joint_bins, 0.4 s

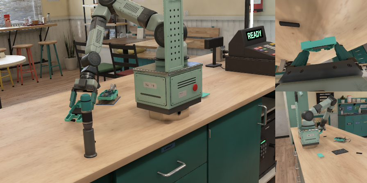R joints -7 61 42 124 -49 -1 -39, 222 338 91, -25 53 -81, -89 -46 -2, 85. Camera -1038 1251 552, 68 -69 -26, -72 -69 -5

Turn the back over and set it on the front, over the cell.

103 86 105 131 138 162 141 219
